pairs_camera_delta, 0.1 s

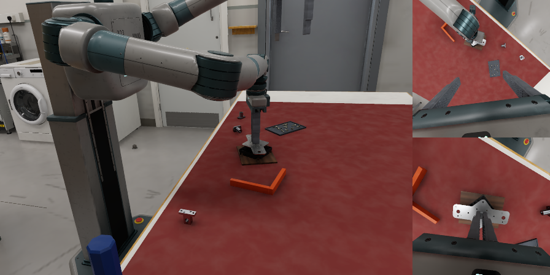R 174 6 1090, 5 92 38, -3 -38 92, 7. L 290 -366 1051, 6 92 38, -48 -30 82, 128. Base. Camera 488, -6 -92 -38

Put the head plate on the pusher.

R: position x=+0 y=+4 z=+0 rotation rx=+0.0 ry=+0.4 rz=+0.2 grip=-7 | L: position x=+0 y=+0 z=+0 rotation rx=+0.1 ry=+0.0 rz=+0.0 | base forward=+0 left=+0 turn_left=+0.0
